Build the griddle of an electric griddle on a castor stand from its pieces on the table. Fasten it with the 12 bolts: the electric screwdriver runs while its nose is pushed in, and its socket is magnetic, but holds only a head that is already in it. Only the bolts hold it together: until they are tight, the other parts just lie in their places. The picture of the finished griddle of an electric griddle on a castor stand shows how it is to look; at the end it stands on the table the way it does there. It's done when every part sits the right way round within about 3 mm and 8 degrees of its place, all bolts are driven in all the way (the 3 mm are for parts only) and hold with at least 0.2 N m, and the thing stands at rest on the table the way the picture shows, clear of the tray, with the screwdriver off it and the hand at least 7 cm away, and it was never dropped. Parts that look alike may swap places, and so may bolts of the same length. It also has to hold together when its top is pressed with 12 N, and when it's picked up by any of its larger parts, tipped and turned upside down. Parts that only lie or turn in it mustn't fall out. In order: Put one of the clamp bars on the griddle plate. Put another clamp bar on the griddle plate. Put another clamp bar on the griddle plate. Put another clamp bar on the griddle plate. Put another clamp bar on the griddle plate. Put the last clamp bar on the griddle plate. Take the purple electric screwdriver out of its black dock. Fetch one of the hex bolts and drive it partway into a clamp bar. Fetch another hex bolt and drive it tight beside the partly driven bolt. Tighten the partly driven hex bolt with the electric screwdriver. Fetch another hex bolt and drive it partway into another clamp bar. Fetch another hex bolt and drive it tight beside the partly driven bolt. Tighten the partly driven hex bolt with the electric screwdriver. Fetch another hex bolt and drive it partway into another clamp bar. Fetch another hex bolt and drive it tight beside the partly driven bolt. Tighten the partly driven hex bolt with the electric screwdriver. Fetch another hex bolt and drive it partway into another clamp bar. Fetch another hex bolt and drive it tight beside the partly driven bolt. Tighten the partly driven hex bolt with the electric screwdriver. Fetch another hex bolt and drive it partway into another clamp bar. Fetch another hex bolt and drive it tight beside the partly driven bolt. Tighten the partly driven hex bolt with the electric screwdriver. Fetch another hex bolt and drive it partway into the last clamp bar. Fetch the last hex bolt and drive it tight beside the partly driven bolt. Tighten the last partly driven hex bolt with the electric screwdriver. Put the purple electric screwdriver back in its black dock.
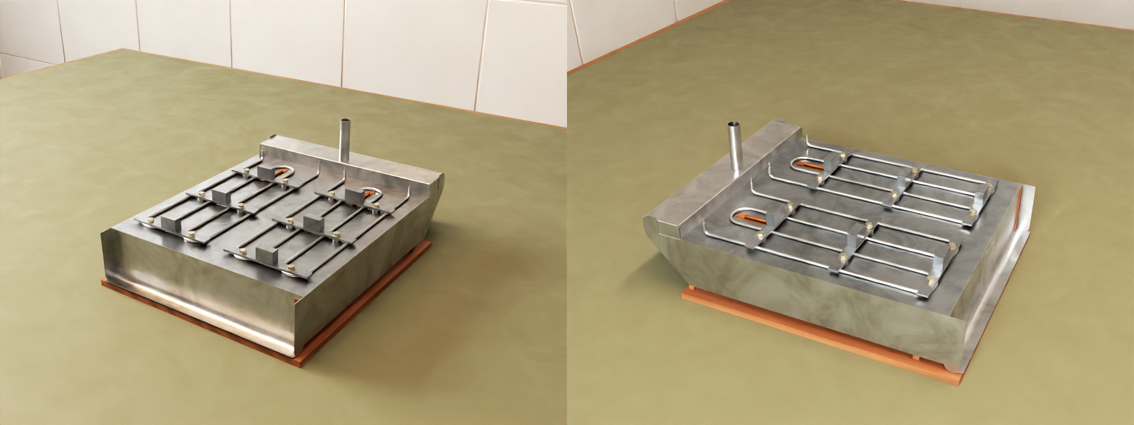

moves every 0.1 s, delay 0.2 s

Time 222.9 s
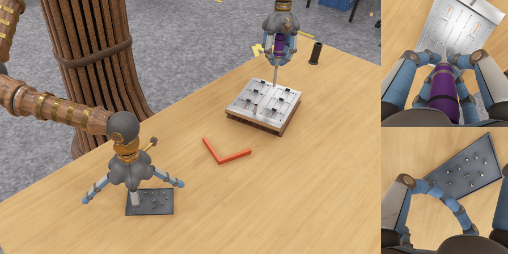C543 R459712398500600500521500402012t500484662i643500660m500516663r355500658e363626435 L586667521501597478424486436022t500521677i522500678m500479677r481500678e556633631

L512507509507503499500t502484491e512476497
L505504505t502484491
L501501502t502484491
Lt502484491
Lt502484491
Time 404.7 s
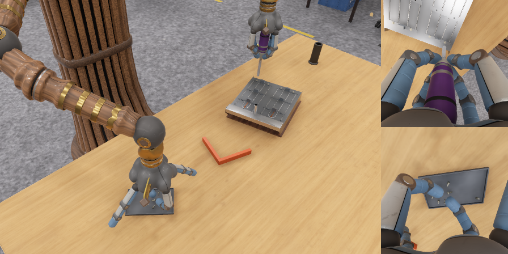C543 R476712394499600500437500578013t500484663i646500658m500516662r354500658e384601425 L574674544502600497418499443020t500520677i522500677m501481677r483500678e560617649

Lt503482489
Lt503482489
Lt503481489
Lt503481489
Lt503481489
Lt503481488
Lt503481488
Lt503481488r519498489
Lt503482488
Lt503482488
Lt503482488
Lt503481489
Lt503481489
Lt503482489
Lt503481489
Lt503481489
Lt503481488
Lt503481488
Lt503482488
Lt503482488m503523485
Lt503482489
Lt503482489
R499501500 Lt503482489
R498504500 Lt503482489
R496507499 Lt503482489i468503479
R495511498 Lt503482489
R495513499500501500500 Lt503482489
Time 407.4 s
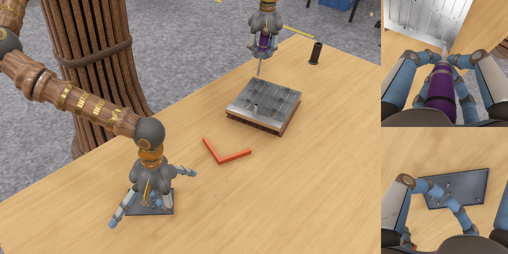C543 R475714394499600500437500578013t500484663i646500658m500516662r354500658e384602426 L574674544502600497418499443020t500520677i522500677m501481677r483500677e560617649

R496511500 Lt503482489
R497508500 Lt503482489
R498505500 Lt503482489
R499503501 Lt503482489
Lt503482489
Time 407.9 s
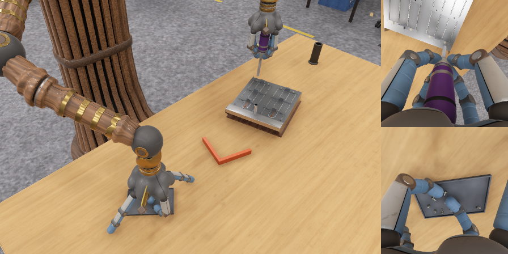C543 R474720393499600500438499578013t500484663i646500658m500516662r354500658e384606427 L574674544502600497418499443020t500520677i522500678m501481677r483500677e560617649

Lt503482489
R499500500t500501501m500499501 Lt503482489
Rt500504501m500496501 Lt503482489
Lt503482489
Rt500505500m500495500 Lt503482489
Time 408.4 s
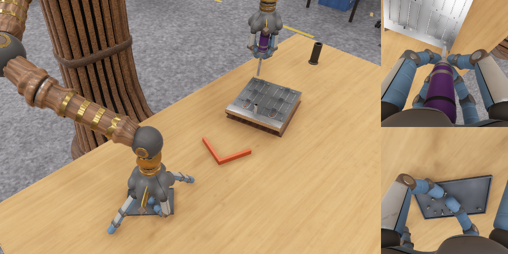C543 R474720393499600500438500578011t500485662i646500658m500515663r354500658e384606427 L574674544502600497418499443020t500520677i522500678m501481677r483500677e560617649

Rt500505500m500495500 Lt503482489
Rt500505500m500495500 Lt503482489
Rt500499500m500499500 Lt503482489
Rt500502498i497500502m500496497r503500503 Lt503482489
R499500501i494500505m500496497r507500506 Lt503482489
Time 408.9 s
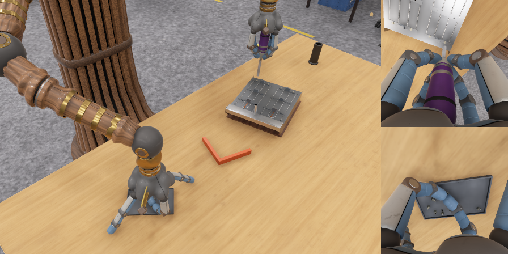C543 R474720393499600500438499578000t500492663i646500658m500508663r354500658e385606427 L574674544502600497418499443020t500520677i522500678m501481677r483500677e560617649

R499497500t500503499i492500506r508500506 Lt503482489
R499494500t500501500i492500506m500498499r505500504 Lt503482489
R500490501i492500506r505500504e503493498 Lt503482489
R501487502r505500504 Lt503482489r519499489
R503485503r504500503 Lt503482489
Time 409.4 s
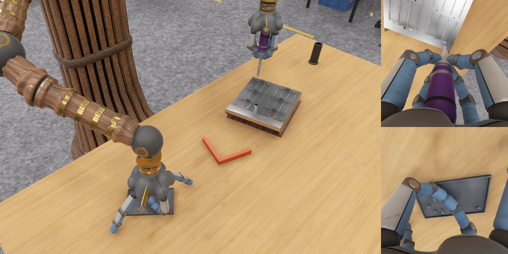C543 R474719393499600500438499578000t500492662i637500665m500507662r362500664e384606427 L574674544502600497418499443020t500520677i522500678m501481677r483500677e560617649

R504486504r501500500 Lt503482489
R503490503 Lt503482489
R502494502r501500500 Lt503482489
Lt503482489
Lt503482489
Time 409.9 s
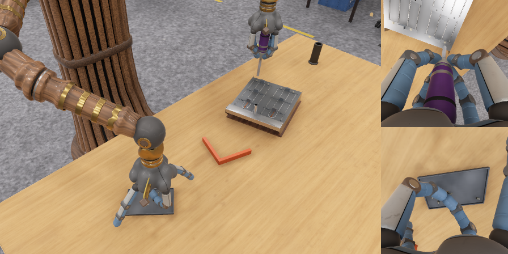C543 R476713394499600500438500578000t500492662i633500668m500507662r366500667e384602425 L574673544502600497418499443020t500520677i522500678m501481677r483500677e560617649

Rt500501499 Lt503482489
Lt503482489
Lt503482489
Lt503482489
R499499501500503500500 Lt503482489
R498499502500507500500 Lt503482489
R497499504500513500500 Lt503482489
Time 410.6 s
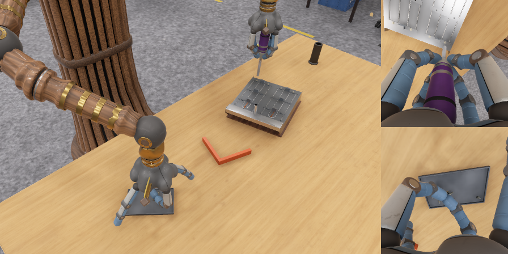C543 R476712394499600500438499578000t500492662i633500668m500507662r367500667e384602425 L574673544502600497418499443020t500520677i522500678m501481677r483500677e560617649

R497500506500520500500 Lt503482489
R497501508500526500500e500502501 Lt503482489
R496501509500529500500 Lt503482489
R496500509500529500500 Lt503482489
R496500508500529500500e498504501 Lt503482489i468503478
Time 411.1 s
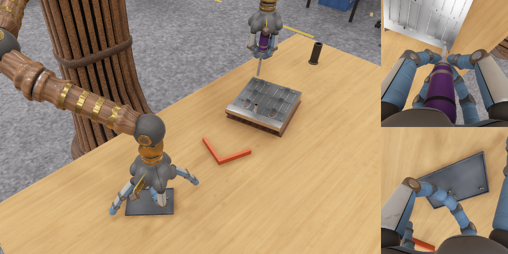C543 R475713397499600500465499594000t500492662i633500668m500507662r367500667e383602425 L574673544502600497418499443020t500520677i522500677m501481677r483500677e560617649

R496500508500529500500 Lt503482489m502523486
R496500509500529500500 Lt503482489
R496500509500530500500e498505502 Lt503482489
R496501509500530500500 Lt503482489
R495501509500530500500 Lt503482489r519498489
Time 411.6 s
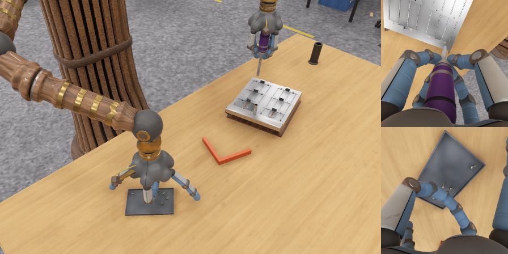C543 R474713401499600500520500598000t500492662i633500668m500507662r367500667e379604426 L574674544502600497418499443020t500520677i522500677m501481677r483500678e560617649

R495501510500529500500e498506501 Lt503482489
R496501509500529500500 Lt503482489
R497502509500529500500 Lt503482489
R496502509501530500500e499508502 Lt503482489
R496501508501530500500 Lt503482489
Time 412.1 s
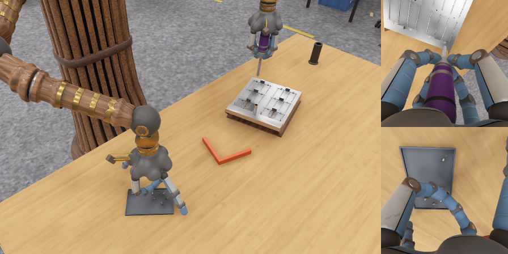C543 R472714406499600500570501571000t500492662i633500668m500507662r367500667e376606426 L574674544502600497418499443020t500520677i522500677m501481677r483500678e560617649

R496500508500529500500 Lt503482489
R497501509500528500500 Lt503482489
R497504508500524500500e500508503 Lt503482489
R497507506500517500500 Lt503482489
R498508503500510500500 Lt503482489
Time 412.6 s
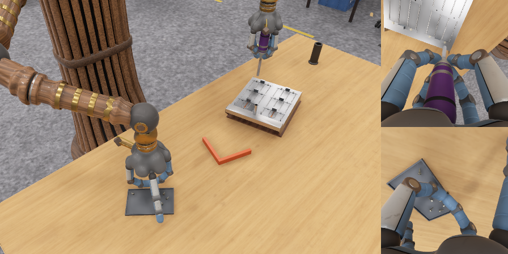C543 R470715410500600500598500522000t500492662i633500668m500507662r367500667e373611428 L574673544502600497418499443020t500520677i522500677m501481677r483500678e560617649

R499509502500505500500 Lt503482489
R499507501 Lt503482489
R498504500 Lt503482489
R499501500 Lt503482489
Lt503482489
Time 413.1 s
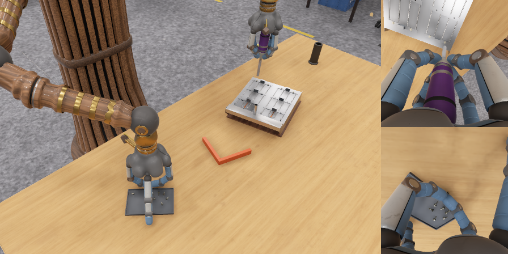C543 R470720412499600500600501503000t500492662i633500668m500507662r367500667e373614429 L574674544502600497418499443020t500520677i522500677m501481677r483500678e560617649

Lt503482489
Lt503482489
Lt503482489
Rm500499499 Lt503482489
Rt500501500m500499500 Lt503482489
Rt500499500m500501500 Lt503482489
Rt500498500m500502500 Lt503482489
Rt500497500m500503500 Lt503482489
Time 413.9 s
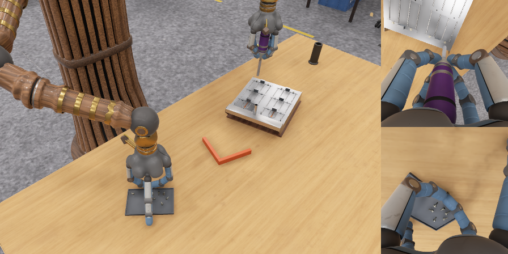C543 R470720412499600500600501504000t500492662i633501668m500508662r367500667e373615429 L574674544502600497418499443020t500520677i522500677m501481677r483500678e560617649

Rt500497500m500503500 Lt503482489
Rt500494500i504500497m500507500r496500498 Lt503482489
Ri507500495r493500495 Lt503482489
Ri510499493m500505501r492500494 Lt503482489
Rt500498501i510499492r491500493 Lt503482489
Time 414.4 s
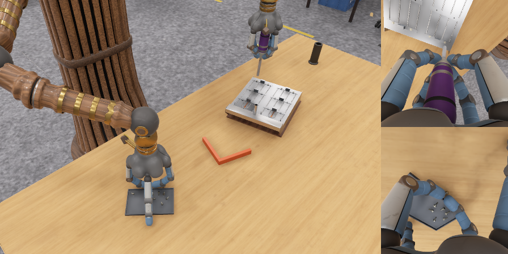C543 R470720412499600500600501504007t500487662i635501666m500513662r364500666e373615429 L574674544502600497418499443020t500520677i522500677m501481677r483500677e560617649

Ri506500495 Lt503482489
Ri503500497 Lt503482489
Lt503482489
Lt503482489
R499497500 Lt503482489
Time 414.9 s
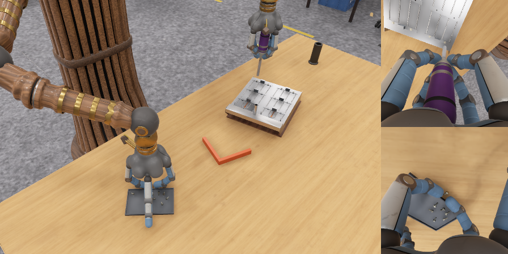C543 R470720412499600500600501504013t500484663i645500658m500516663r354500658e373615429 L574673544502600497418499443020t500520677i522500677m501481677r483500677e560617649

R499494500 Lt503482489
R499490500 Lt503482489
R499487498 Lt503482489
R499486497 Lt503482489
R499489498 Lt503482489
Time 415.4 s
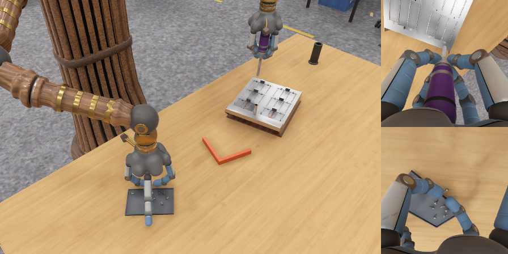C543 R470717412500600500600500504013t500484663i646500658m500516663r354500658e372614429 L574674544502600497418499443020t500520677i522500677m501481677r483500677e560617649

R499492499 Lt503482489
Lt503482489
Lt503482489m503523485
Lt503482489
Lt503482489
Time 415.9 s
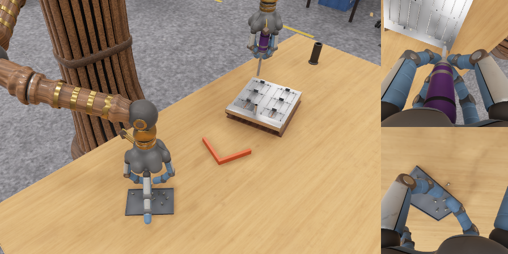C543 R470713410500600500600500504013t500484663i646500658m500516663r354500658e371611428 L574674544502600497418499443020t500520677i522500677m501481677r483500677e560617649

Lt503482489
Lt503482489
R499499500 Lt503482489
Lt503482489
Lt503482489
Lt503482489
Lt503482489
Lt503482489
Lt503482489
Lt503482489e504490498
Lt503482489e508480500
Lt503482489e510475500
Re504498499 Lt503482489e509474500
Lt503482489e508473499
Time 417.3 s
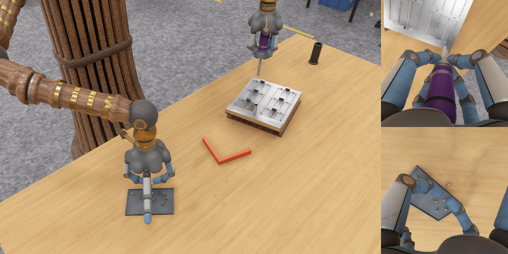C543 R470713410499600500600501504013t500484663i646500658m500516663r354500658e371611428 L574674544502600497418500443020t500520677i522500677m501481677r483500677e562613650

L499497501t503482489e507478498
Lt503482489
Lt503482489
Lt503482489
Lt503482489
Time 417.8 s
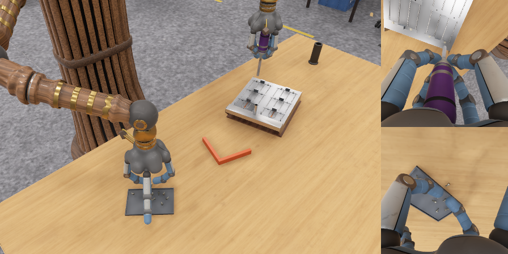C543 R470713410499600500600501504013t500484663i646500658m500516663r354500658e372611427 L574673544502600497418500443020t500520677i522500677m501481677r483500677e565602651

Lt503482489
Lt503482489
Lt503482489
Lt503482489
Lt503482489
Lt503482489
Lt503482489
R498499500500498500500 L498497500t503482489
R497499498500494500500 L497494499t503482489
R495498496500487500500 L494492495498500500500t503482489
R493497494500477500500 L487490488496500500500t503482489
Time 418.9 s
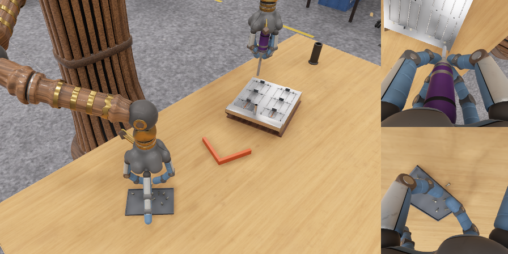C543 R470713410499600500600501506013t500484663i646500658m500516663r354500658e371611427 L574673544502600497418499443020t500520677i522500677m501481677r483500677e565602651

R491496491500469500500e499490497 L479490481495499500500t503482489e502504491
R489496489500465500500 L474492476493499499500t503482489
R488495488500463500500e497488497 L470495472491499499500t503482489e499513489
R488494488500462500500 L467498471490498500500t503482489
R488494488500462500500 L467499471490498500500t503482489e497519488
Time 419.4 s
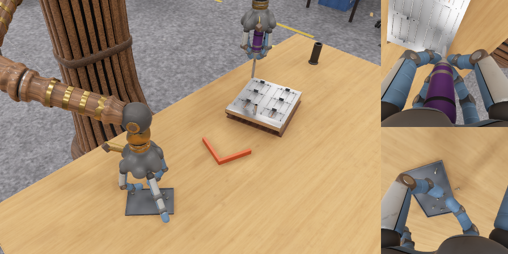C543 R465712405499600500583501556013t500484663i646500658m500516663r354500658e369607426 L564669534502599487419494442020t500520677i522500677m501481677r483500677e565604648

R489495489500464500500 L466500471489499500500t503482489
R490495489500465500500 L466501471489499499500t503482489e496521487
R489496489500464500500e498492498 L466503472489498500500t503482489i467503478
R489495489500462500500 L467503472489498500500t503482489
R489495489500462500500 L468502473490499500500t503482489e493524484
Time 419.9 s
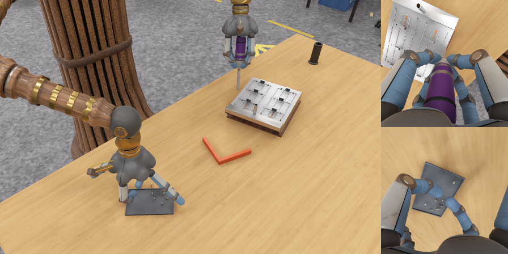C543 R460709399499600500527500596013t500484663i646500658m500516663r354500658e366601425 L546670517504595469420484442020t500520677i522500677m501481677r483500677e563614642

R489495489500463500500 L468502473490499500500t503482489
R489494489500465500500e498493499 L467505473490499500500t503482489e491525482
R491495491500471500500 L465506472489499500500t503482489
R494496494500480500500 L466507471489498500500t503482489e486529481
R496497498500488500500 L467509471489498500500t503482489
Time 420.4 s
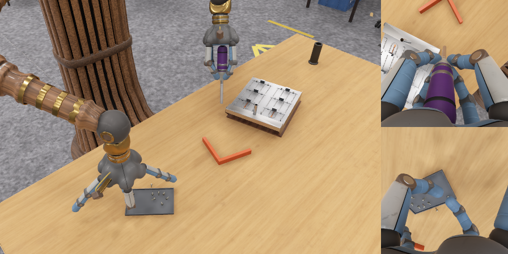C543 R454707392499600500459500591013t500484663i646500658m500516663r354500658e363596424 L528673501504588452422473444020t500520677i522500677m501481677r483500677e559628633

L468510471489499500500t503482489e482530482
R500499501500499500500 L467511472489499500500t503482489
L467513471489499500500t503482489i467503477e477531482
L467514471490499501500t503482489
L467515472490499501500t503482489e473529484
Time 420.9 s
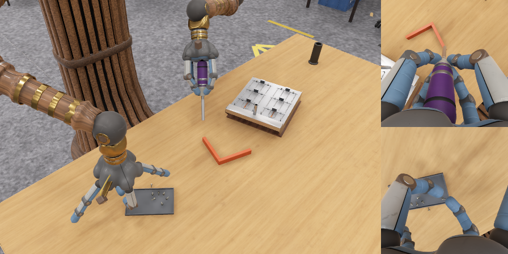C543 R453706391499600500445499583013t500484663i646500658m500516663r354500658e362595424 L510678484505576436424461448020t500520677i522500677m501481677r483500678e549644623

L468515473490499500500t503482489
L467517471489499500500t503482489e468529485
L467519470489499500500t503482489
L467521471489499501500t503482489e463528488
L469521472489499501500t503482489
